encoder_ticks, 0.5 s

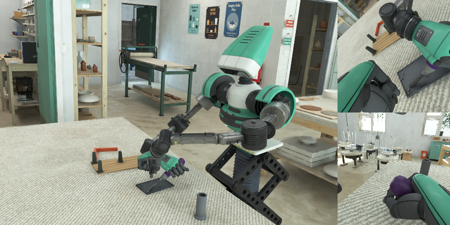R joints 48 19 -50 72 107 -84 -51, 393 38 45, -60 28 -75, 2 94 34, 0, tips 35 63 103, 20 35 71, 6 36 68, -9 32 63, -22 32 60. L joints 87 32 -88 70 111 -57 -53, 583 68 93, 0 0 -100, -15 99 0, 0, tips 21 -44 81, 17 -47 124, 6 -43 74, -10 -40 66, -22 -39 60. Torso joints 228. Base. Camera 1120 1154 686, -47 -84 -25, -88 48 5
2589,2260,1474,2871,3266,1094,1473,0,35,63,103,20,35,71,6,36,68,-9,32,63,-22,32,60,3038,2416,1044,2849,3317,1397,1447,0,21,-44,81,17,-47,124,6,-43,74,-10,-40,66,-22,-39,60,228,0,0,2048

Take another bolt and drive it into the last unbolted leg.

2532,2322,1477,3015,3226,1153,1474,0,34,65,102,21,45,55,7,45,56,-10,44,54,-22,42,49,3038,2416,1044,2849,3317,1397,1446,0,21,-44,81,17,-48,125,6,-43,74,-10,-40,66,-22,-39,60,228,0,0,2048
